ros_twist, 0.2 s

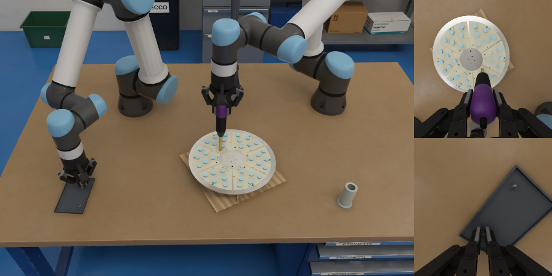R 498 -549 31, 0 0 -100, 56 -83 0, 8. L 381 -69 254, 1 -1 -100, -11 -99 1, 35. Camera 1305 -138 1034, -71 2 -70, 2 100 0

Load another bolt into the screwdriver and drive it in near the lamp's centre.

right_twist: {linear: {x: 0.000, y: 0.000, z: 0.015}, angular: {x: 0.00, y: 0.00, z: 0.00}}
right_gripper: {position: 0.021}
left_twist: {linear: {x: 0.000, y: 0.000, z: 0.000}, angular: {x: 0.00, y: 0.00, z: 0.00}}
left_gripper: {position: 0.025}
